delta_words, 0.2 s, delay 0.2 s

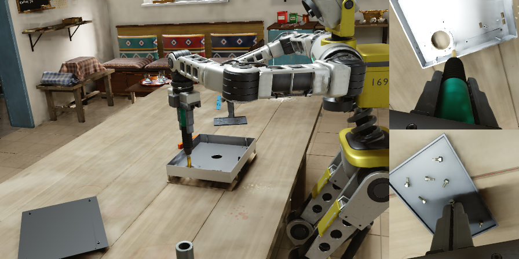R 122 616 1840, 4 100 -2, 36 1 93, 2. L -59 448 1243, 0 100 0, 57 0 -82, 31. Base. Camera 647, -3 34 94, 100 7 0

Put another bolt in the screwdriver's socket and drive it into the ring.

R left 47 up 29 near 49 tipnear 5 ccw 11 tipleft 10 close 2 L left 1 down 5 tipaway 0 close 31 B500500500
